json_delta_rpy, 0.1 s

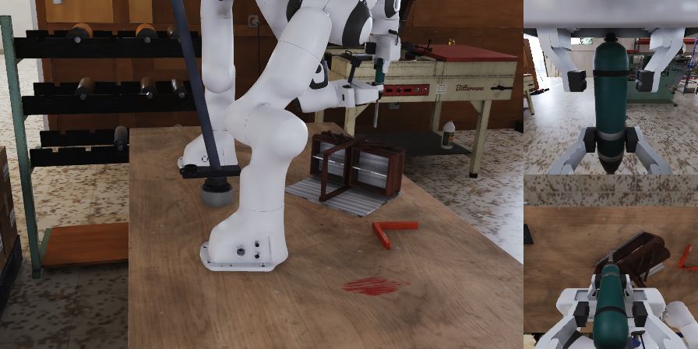R 563 118 394, 1 0 -100, 0 -100 0, 48. L 556 118 332, 99 0 17, 0 -100 0, 31. Camera -231 -1581 674, 22 91 -34, 98 -22 3

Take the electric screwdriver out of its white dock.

{"left": {"grip": 0.00}}
